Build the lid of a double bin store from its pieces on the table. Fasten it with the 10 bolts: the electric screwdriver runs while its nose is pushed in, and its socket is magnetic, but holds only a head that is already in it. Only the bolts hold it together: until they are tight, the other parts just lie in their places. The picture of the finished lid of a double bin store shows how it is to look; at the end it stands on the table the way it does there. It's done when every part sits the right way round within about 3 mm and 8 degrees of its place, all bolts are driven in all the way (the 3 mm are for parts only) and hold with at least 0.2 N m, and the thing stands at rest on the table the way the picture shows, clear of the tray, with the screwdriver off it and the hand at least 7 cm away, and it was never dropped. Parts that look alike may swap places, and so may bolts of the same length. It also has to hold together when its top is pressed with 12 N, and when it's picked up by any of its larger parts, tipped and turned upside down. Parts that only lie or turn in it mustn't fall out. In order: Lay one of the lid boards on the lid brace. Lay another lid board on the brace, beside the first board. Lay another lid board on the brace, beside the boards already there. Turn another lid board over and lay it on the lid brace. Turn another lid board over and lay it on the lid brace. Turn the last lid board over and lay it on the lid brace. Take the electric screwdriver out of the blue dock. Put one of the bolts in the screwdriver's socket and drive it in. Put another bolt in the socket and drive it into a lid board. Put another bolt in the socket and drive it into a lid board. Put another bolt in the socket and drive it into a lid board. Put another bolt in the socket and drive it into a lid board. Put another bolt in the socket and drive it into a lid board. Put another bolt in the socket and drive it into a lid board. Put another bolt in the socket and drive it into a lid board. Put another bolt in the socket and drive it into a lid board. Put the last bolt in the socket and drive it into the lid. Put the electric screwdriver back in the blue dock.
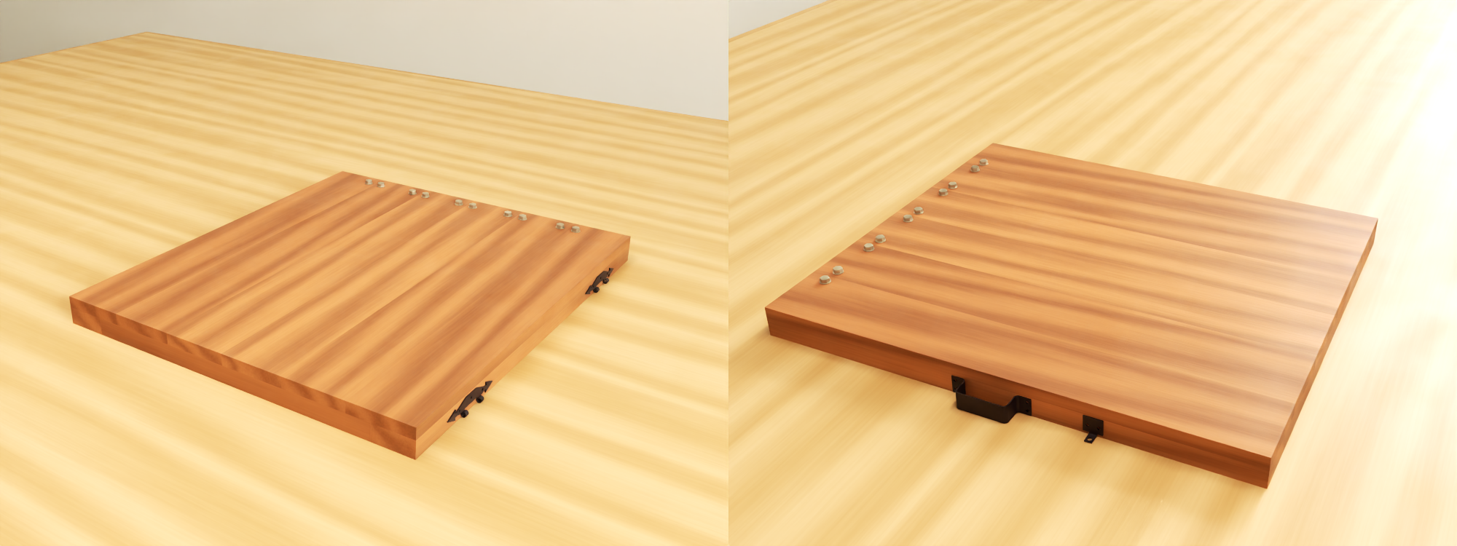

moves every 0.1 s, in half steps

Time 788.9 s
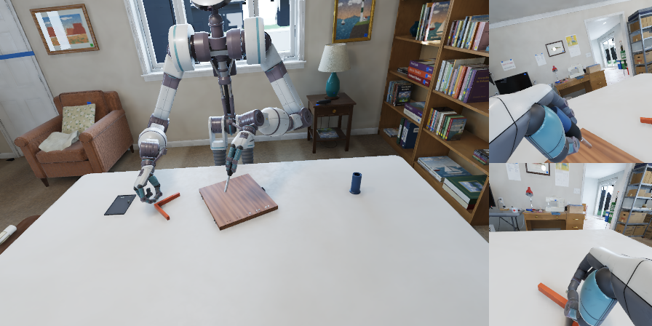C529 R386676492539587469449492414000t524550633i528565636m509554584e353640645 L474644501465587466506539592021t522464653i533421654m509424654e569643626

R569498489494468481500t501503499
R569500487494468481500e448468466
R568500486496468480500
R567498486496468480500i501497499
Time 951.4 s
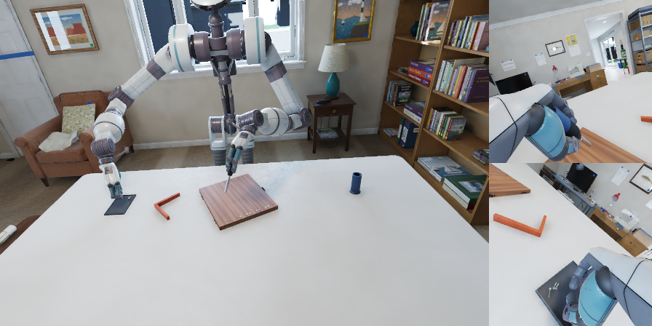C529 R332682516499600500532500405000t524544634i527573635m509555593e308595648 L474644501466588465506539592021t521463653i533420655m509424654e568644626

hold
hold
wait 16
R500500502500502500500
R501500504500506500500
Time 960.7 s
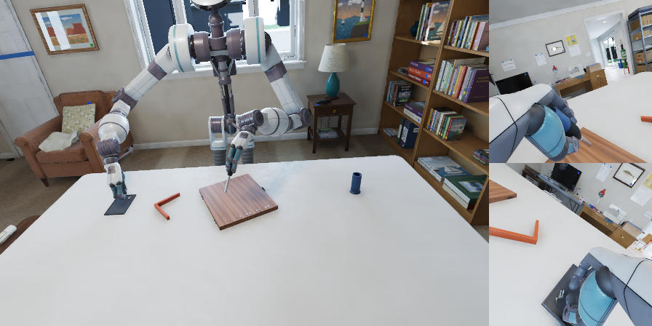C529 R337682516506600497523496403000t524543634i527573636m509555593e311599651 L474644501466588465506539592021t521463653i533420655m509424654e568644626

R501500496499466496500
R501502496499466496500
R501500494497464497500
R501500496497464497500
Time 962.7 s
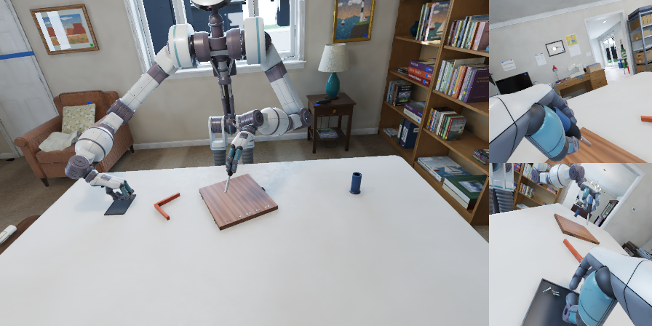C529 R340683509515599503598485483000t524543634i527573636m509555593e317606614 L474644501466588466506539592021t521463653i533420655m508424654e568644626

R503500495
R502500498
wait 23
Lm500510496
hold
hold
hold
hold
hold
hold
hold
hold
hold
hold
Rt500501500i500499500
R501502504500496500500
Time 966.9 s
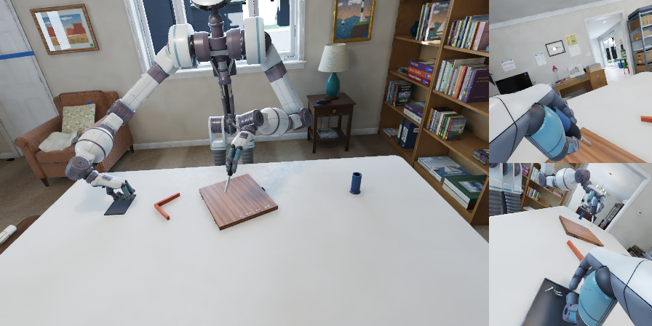C529 R340683511515599504598485489000t524544634i527573636m509555593e318606613 L474644501466588465506539592021t521463653i533420655m508424654e568644626

R500504510500490502500
R500504510502490500500 Lt505468488
R498504511502492500500
R500504510500492500500
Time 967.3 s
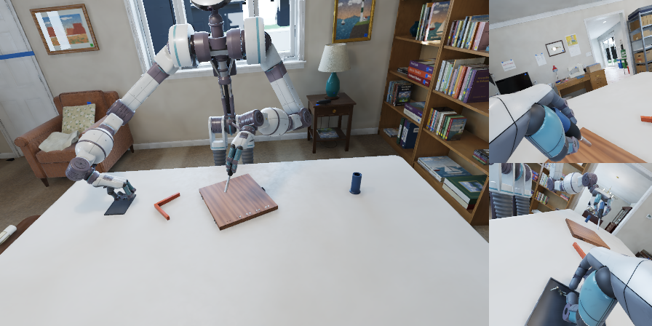C529 R340684513514599505599486496000t524544634i527573636m509555593e318606612 L474644501466588465506539592021t520463653i533420655m508424654e568644626

R500506510500492500500
R501508506500494500500
R500510502e499498496
R500512500
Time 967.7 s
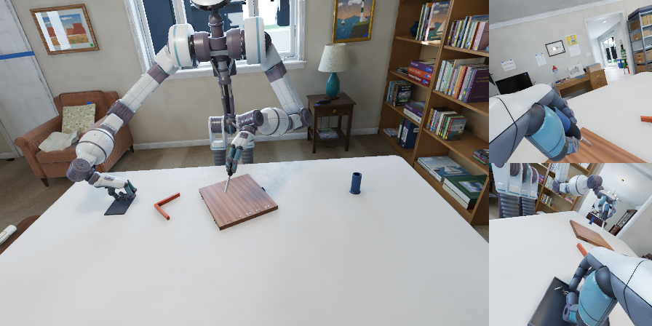C529 R340686514514599506599486501000t524544634i527573636m509555593e318606612 L474644501466588465506539592021t520463653i533420655m508424654e568644626

R498510500
R500510500
R500510500
hold
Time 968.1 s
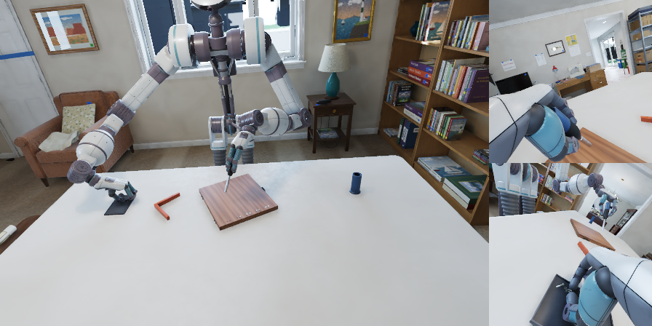C529 R340688514514599506599486500000t524545633i527573636m509555593e318607611 L474644501466588465506539592021t520463653i533420655m508424654e568644626

R500498500
hold
R500500500
hold
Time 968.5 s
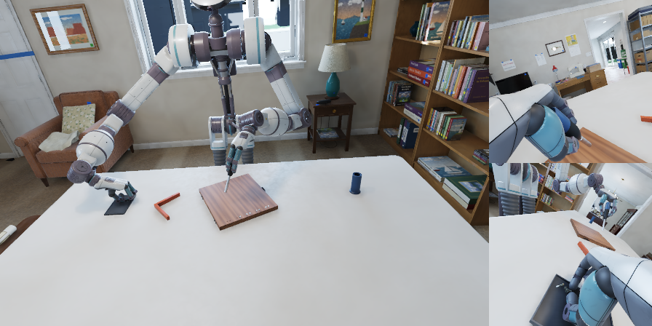C529 R340688514514599506599486501000t524544633i527573636m509555593e318607611 L474644501466588465506539592021t520463653i533420655m508424654e568644626

hold
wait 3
R500504500t501501500
R500506500t500502500i500497500
Rt500504500i501494500
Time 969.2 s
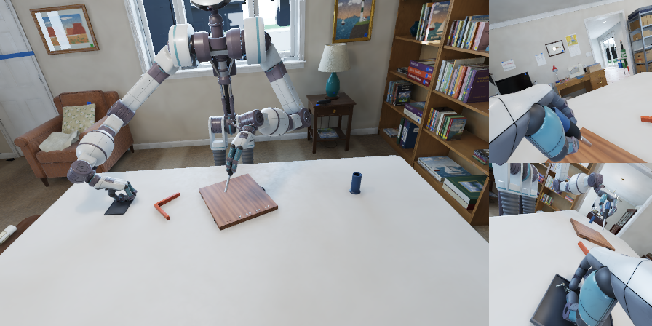C529 R340688514514599506599486500000t524546633i527571636m509555593e318607611 L474644501466588465506539592021t520463653i533420655m508424654e568644626

R502506500
Rt500503501i501495500
Rt500503501
Rt500498500i500499499
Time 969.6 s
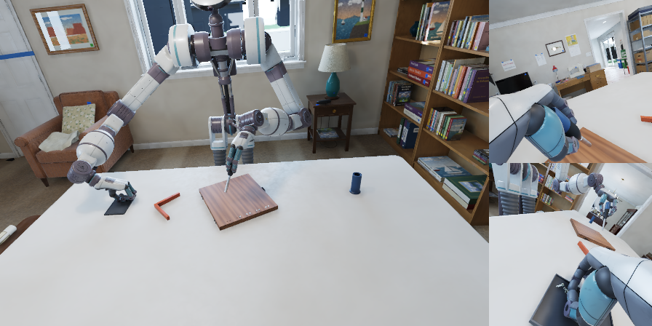C529 R340688514514599506599486500000t524550633i528566636m509555593e319607611 L474644501466588465506539592021t520463653i533420655m508424654e568644626

Rt500500499i500497498m500500498
Rm500499496 Li497523492
R498502500t501502499i501496498
R498496502m500500496
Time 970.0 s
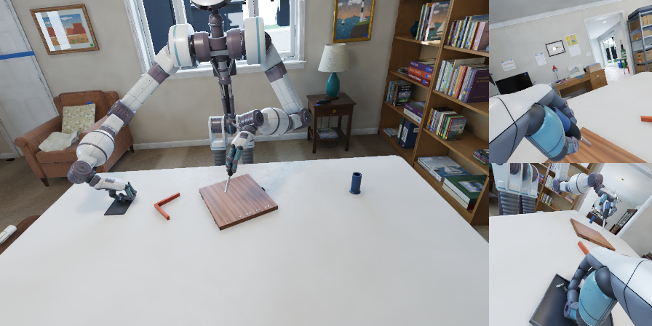C529 R340688514514599506599486501000t524549632i528566635m509554589e319607611 L474644501466588466506539592021t520463653i533420655m508424654e568644626

R500488502t501503499i501496498m500500496 Lt506468488
R500480500m500500496
R500478500t500502499i500498499m500500496
Rm500501497
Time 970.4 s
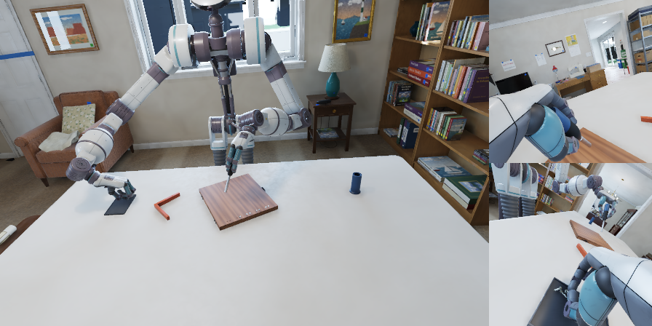C529 R340684514514599506599486501000t524549632i528565635m509554584e317606612 L474644501466588465506539592021t520463653i533420655m508424654e568644626

R500496500m500501499
hold
Rm500500501
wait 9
Lt506468488
hold
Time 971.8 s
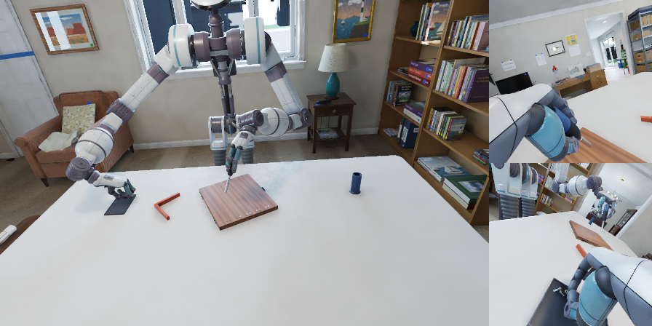C529 R340684514514599506599486501000t524549632i528565635m509555584e317605612 L474644501466588465506539592021t520463653i533420655m508424654e568644626

hold
Li497523491
Ri500499500
hold
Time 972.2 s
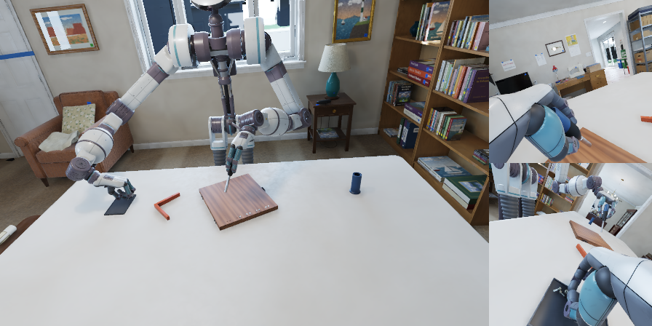C529 R340684514514599506599486501000t524549632i528565635m509555584e317605612 L474644501466588465506539592021t521463653i533420655m509424654e568644626

Rt501503499
Ri500498499
Lt507467488
hold
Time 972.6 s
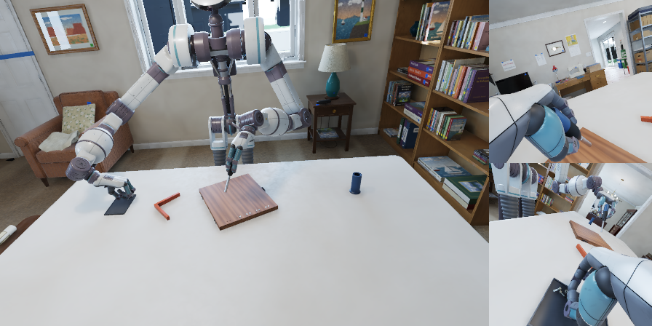C529 R340684514514599506599486501000t524549632i528565635m509555584e317605612 L474644501466588465506539592021t521463653i533420655m509424654e568644626

hold
Lt506467488
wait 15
Ri500498500
hold
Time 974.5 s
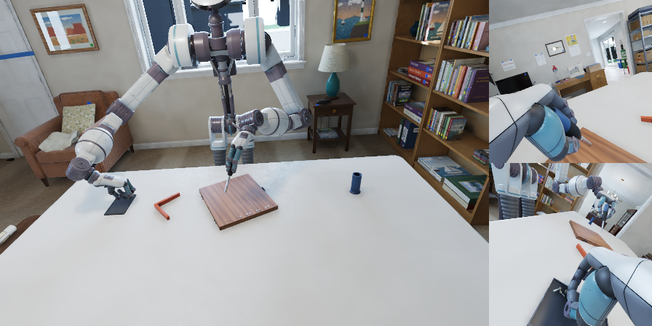C529 R340684514514599506599486501000t524549632i528565635m509555584e317605612 L474644501466588465506539592021t521464653i533420655m509424654e568644626

hold
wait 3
Lt505467488
hold
hold
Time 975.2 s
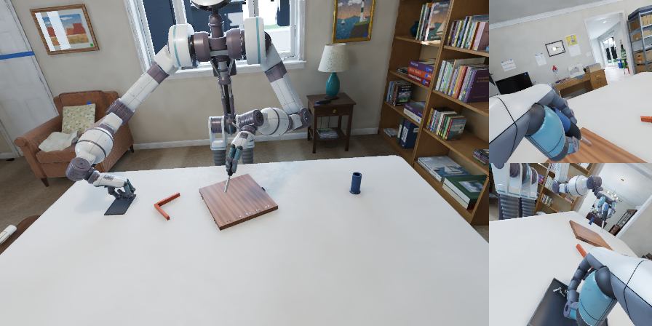C529 R340684514514599506599486501000t524549633i528565636m509555584e317605612 L474644501466588465506539592021t521464653i533420655m509424654e568644626

Lt506467488
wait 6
Ri500499499
Rt501504498
hold
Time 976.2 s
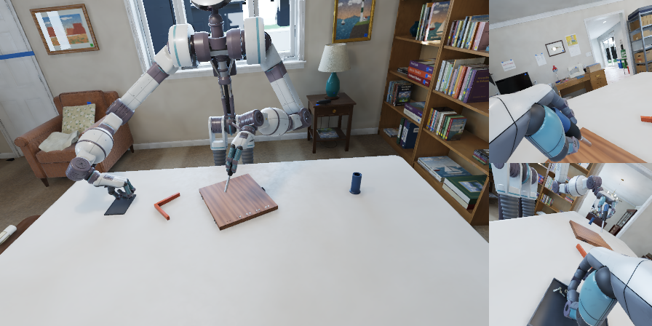C529 R340684514514599506599486501000t524549633i528565635m509555584e317605612 L474644501466588465506539592021t521464653i533420655m509424654e568644626

Rt501503498
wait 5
R505496503
R511494506502502500500
R521490514506504499500
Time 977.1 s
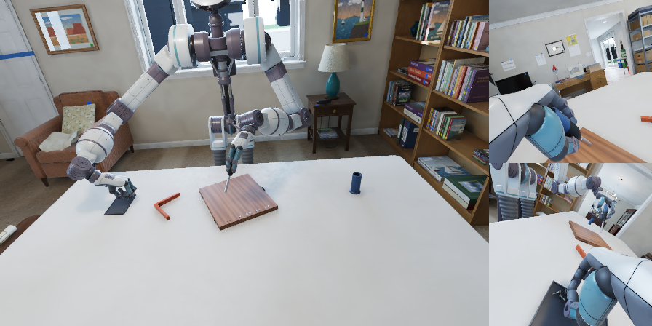C529 R342683515514599507599486499000t524549632i528565635m509555584e317605613 L474644501466588465506539592021t521463653i533420655m509424654e568644626

R535486521509508496500
R549482530511512494500
R563482536514514491500
R572484540518514490500
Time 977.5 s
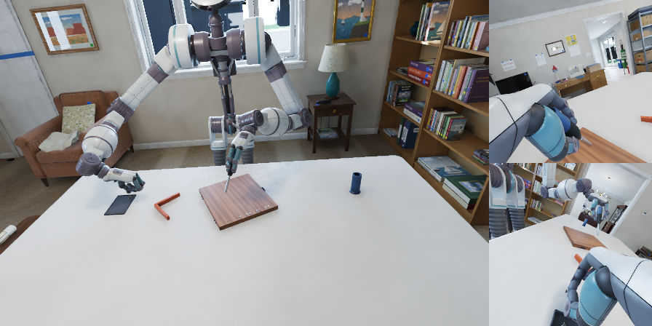C529 R354680522519597515598482489000t524549632i528565635m509555584e315605619 L474644501466588465506539592021t521463653i533420655m509424654e568644626

R577488537518516490500
R580490532520518490500e501506526
R583494525520518490500
R583494517520518490500
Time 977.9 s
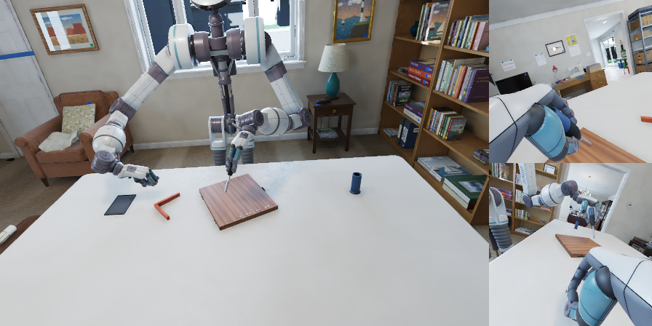C529 R372677529528592526594479474000t524549632i528565635m509555584e316607624 L474644501466588465506539592021t521463653i533420655m509424654e568643626

R584496513520518490500
R585496507518518490500
R586496500518518490500 Lt507467488
R586496490518518490500
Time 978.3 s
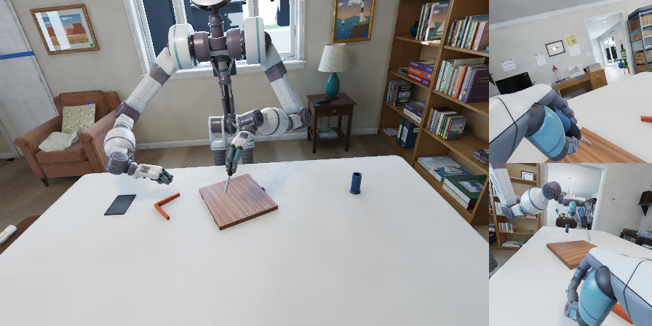C529 R391676531538586535588478458000t524549632i528565635m509555584e320612625 L474644501466588465506539592021t521464653i533420655m509424654e568644626

R584498480518518490500
R584498472518518488500e534532476 Lt506467488m500509496
R583500468518518490500
R580498461518518490500
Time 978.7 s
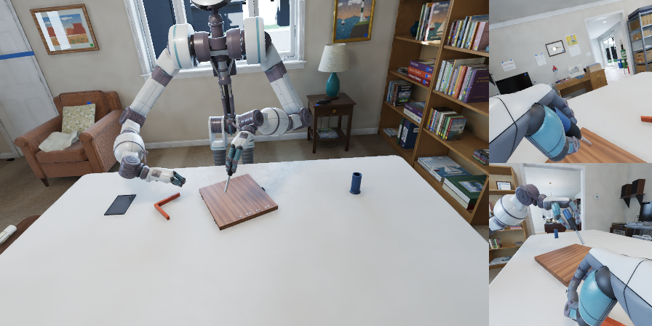C529 R410675525549577542580480444000t524549632i528565635m509555584e328619620 L474644501466588465506539592021t522464653i533420655m509424654e568643626

R577500457518518490500
R574500452519518492500
R573502448519518492500
R568500443519518492500
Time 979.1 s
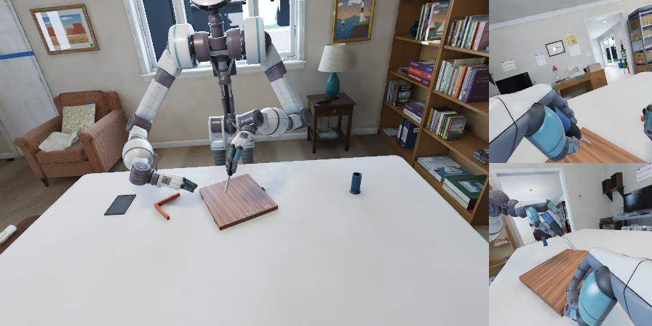C529 R426675514559566546571484431000t524549632i528565635m509555584e338627611 L474644501466588465506539592021t522464653i533420655m509424654e568644626

R567500439516518490500
R566500437516518490500
R565502439519520492500 Lt505467488
R565502439519520492500
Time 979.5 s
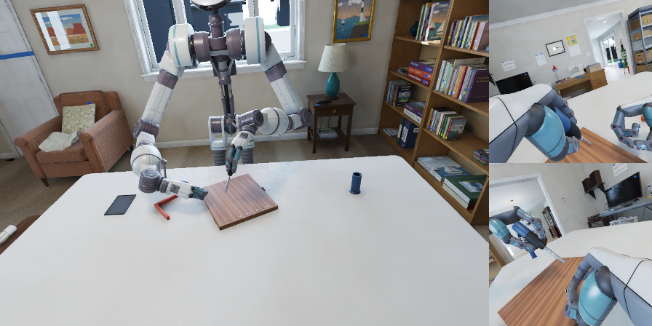C529 R441675500570555546560491421000t524549632i528565635m509555584e350632601 L474644501467588465506539592021t521464653i533420655m509424654e568644626

R565504441517518492500e547514459
R564504446515516495500
R559502453515516495500
R552500465511514496500
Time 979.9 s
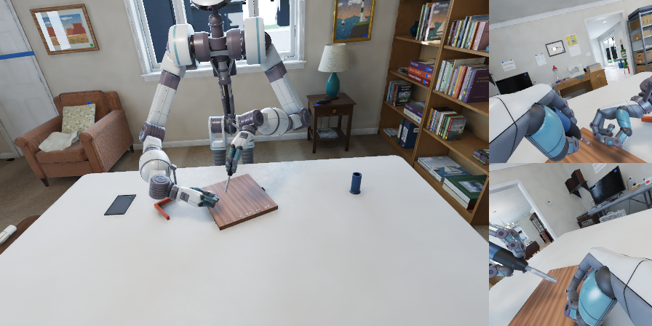C529 R455675489577545544551498414000t524549632i528565635m509555584e361635592 L474644501466588465506539592021t521464653i533420655m509424654e568644626

R542502477507510496500
R526500488503506497500
R515500495
R504500499500502500500
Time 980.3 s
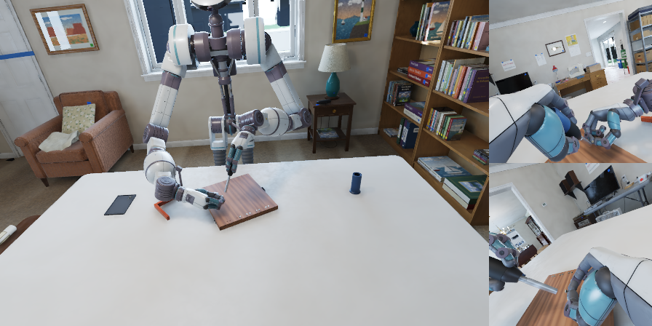C529 R461675487580543543548500412000t524549632i528565635m509555584e366636590 L474644501466588465506539592021t521464653i533420655m509424654e568644626

R502500500 Lt506467488
hold
R500500500
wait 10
Lm500509497
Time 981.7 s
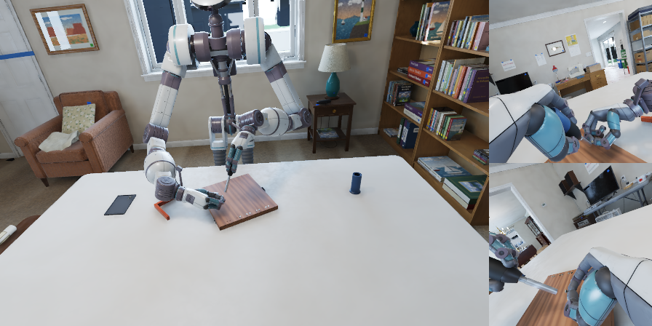C529 R461675487580543543547500412000t524549632i528565635m509555584e366636591 L474644501466588465506539592021t521464653i533420655m509424654e568644626

hold
hold
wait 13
R500500502
R503498505500500502500
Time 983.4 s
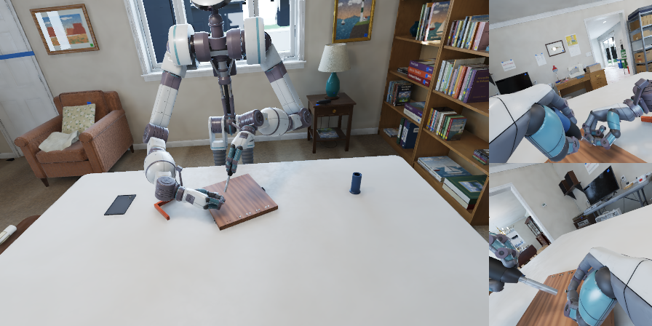C529 R461675487580543543547500412000t524549632i528565635m509555584e366636591 L474644501466588465506539592021t521463653i533420655m509424654e568644626

R506498511
R509496512
R509496512498502500500
R508494509
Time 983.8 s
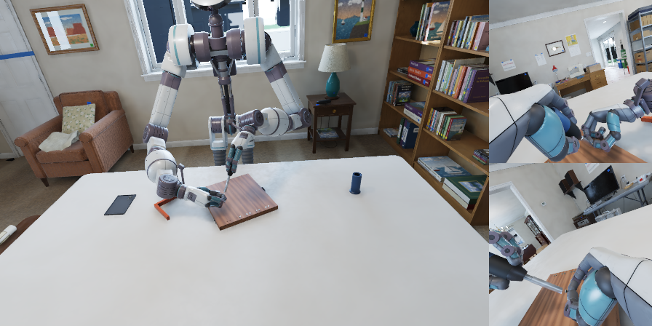C529 R463674489580544542547500412000t524549632i528565635m509555584e365637593 L474644501466588466506539592021t521463653i533420655m509424654e568644626

R505496505500500500500
R502496502
hold
Lm500510496
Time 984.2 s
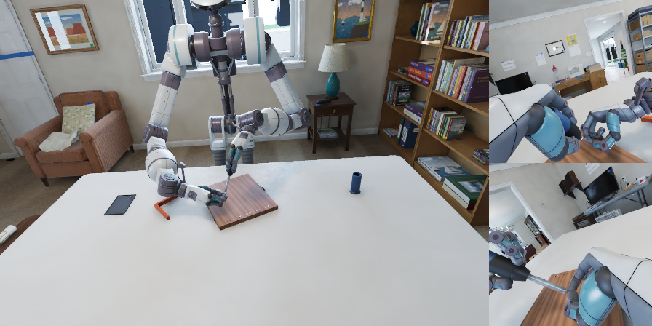C529 R463673490580544542547500412000t524549632i528565635m509555584e364637593 L474644501466588465506539592021t521463653i533420655m509424654e568644626

R500498502
R503496503
R503496503
R502494502
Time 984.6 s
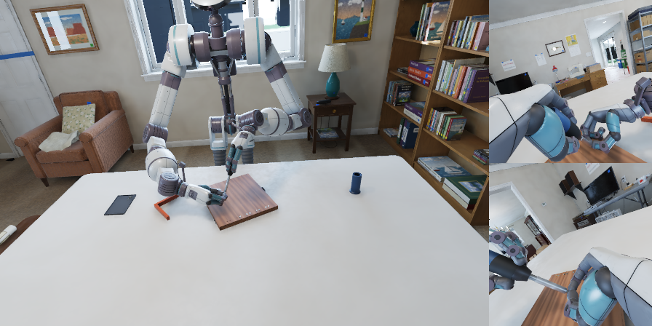C529 R464673490580544542547500412000t524549632i528565635m509555584e364637593 L474644501466588465506539592021t521463653i533420655m509424654e568644626

R502492502
R502494502
R503494503 Lt507467488
R503488505
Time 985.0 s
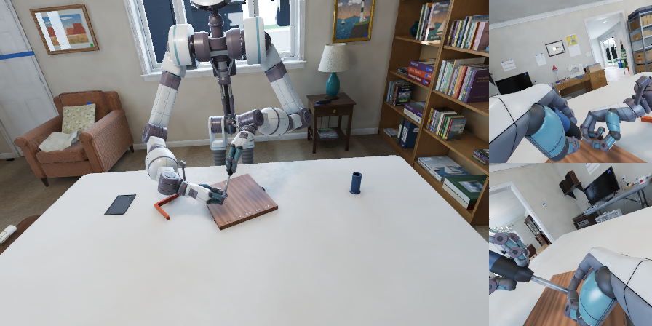C529 R464671490580544542547500412000t523549632i528565635m509555584e364637594 L474644501466588465506539592021t521464653i533420655m509424654e568644626

R505486505
R505490503 Lt506467488m500509496
hold
R500504498t501502499i501496498
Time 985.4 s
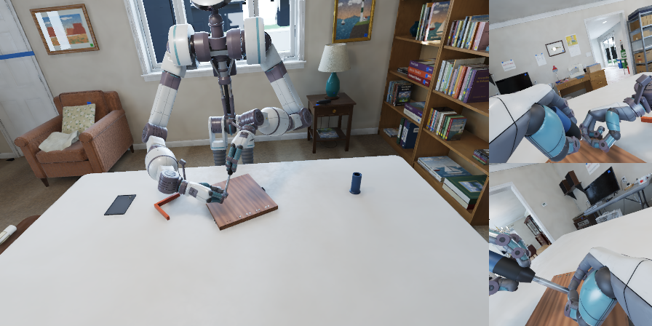C529 R464671491580544542547500412000t524550632i528566636m509555584e363636594 L474644501466588465506539592021t522464653i533420655m509424654e568644626

R497508497
R499508496m500500499
R500506498t501503499i501495497
Rm500500498
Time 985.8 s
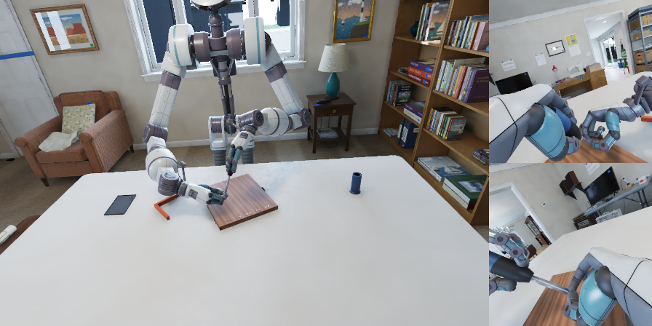C529 R464672490580543542547500412000t524549633i528565635m509555583e364637593 L474644501466588466506539592021t522464653i533420655m509424654e568644626

R498504500t501505498m500500497
Rt500503499i500498499m500500499
Rm500500501 Lt505467488
Rm500500502
Rt500502499
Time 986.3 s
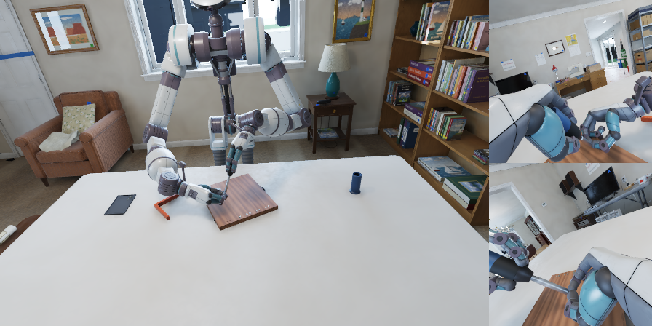C529 R464672490580544542547500412000t524549633i528565635m509555583e364637593 L474645501466588466506539592021t522464653i533420655m509424654e568644626

Rt500501500i500499500m500500499
Rt500499500i500501500
R500500500
Rt500499500i500501500
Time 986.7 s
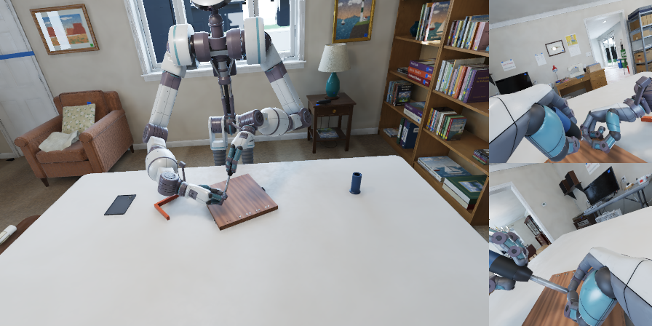C529 R464672490580544542547500412000t524548633i528566635m509555582e364637593 L474644501466588466507539592021t521464653i533420655m509424654e568644626

Rt500498500i500501500
Rt500497500i499503500
Ri499504500
Rt500499500
